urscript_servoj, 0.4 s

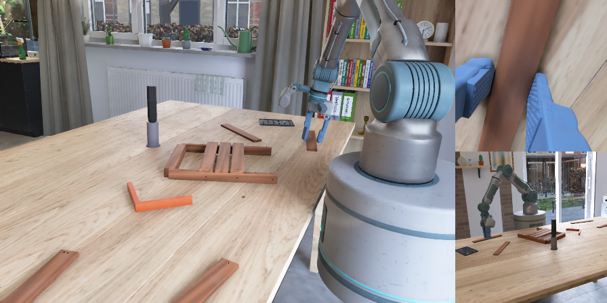R joints 63 47 95 14 37 1, 331 -517 15, 15 3 -99, 96 23 16, 37. Torso joints 117. Base. Camera 63 860 405, 37 -87 -32, -91 -40 3
servoj([1.1059, 0.8171, 1.6613, 0.2469, 0.6436, 0.0216])
rq_move(151)
set_torso([0.117])
set_base([0.000, 0.000, 0.0000])

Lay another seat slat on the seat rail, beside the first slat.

servoj([1.1073, 0.8228, 1.6612, 0.2567, 0.6387, 0.0109])
rq_move(255)
set_base([0.000, 0.000, -0.0001])
